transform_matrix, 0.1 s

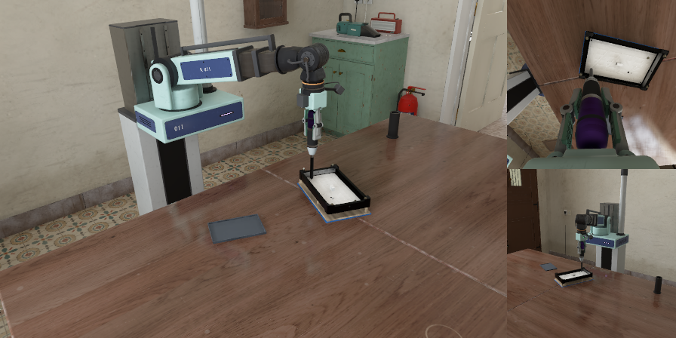R 566 171 191, 0 0 -100, 99 -17 0, 32. Base. Camera 1396 -669 658, -72 53 -44, 61 79 -5
matrix: 0.168 0.986 0.002 0.566 0.986 -0.168 0.001 0.171 0.001 0.002 -1.000 0.191; gripper: 0.032
base: 0.000 0.000 0.000

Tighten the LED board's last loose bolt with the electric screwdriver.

matrix: 0.169 0.986 0.002 0.564 0.986 -0.169 0.002 0.172 0.002 0.001 -1.000 0.188; gripper: 0.023
